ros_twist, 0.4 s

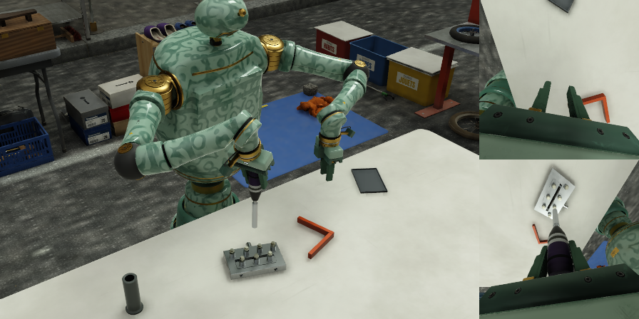R 449 -194 289, -9 32 -94, -97 -26 1, 37. L 412 172 123, 0 0 -100, 90 -44 0, 32. Base. Camera 1303 -1056 1132, -62 58 -54, 69 72 -1

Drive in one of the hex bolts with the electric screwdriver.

right_twist: {linear: {x: 0.033, y: 0.132, z: -0.105}, angular: {x: 0.01, y: 0.02, z: 0.19}}
right_gripper: {position: 0.027}
left_twist: {linear: {x: 0.000, y: 0.000, z: 0.000}, angular: {x: 0.00, y: 0.00, z: 0.00}}
left_gripper: {position: 0.032}
cmd_vel: {linear: {x: 0.000, y: 0.000}, angular: {z: 0.000}}
